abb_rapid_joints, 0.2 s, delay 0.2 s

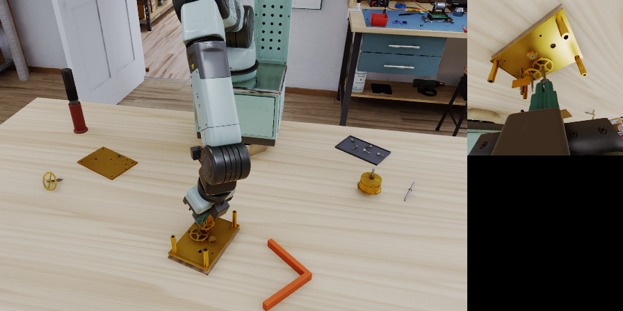R joints 1 60 16 87 -34 62 -16, 475 -7 94, -29 -33 -90, 77 -64 -1, 3. Camera 1126 196 719, -81 -16 -56, -19 98 0
MoveAbsJ [0.6,59.8,16.5,86.5,-34.5,61.8,-16.2], vmax, fine, tool0;
g_MoveTo 2.9;

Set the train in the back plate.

MoveAbsJ [0.5,60.2,16.3,86.5,-34.6,61.4,-16.0], vmax, fine, tool0;
g_MoveTo 0.0;
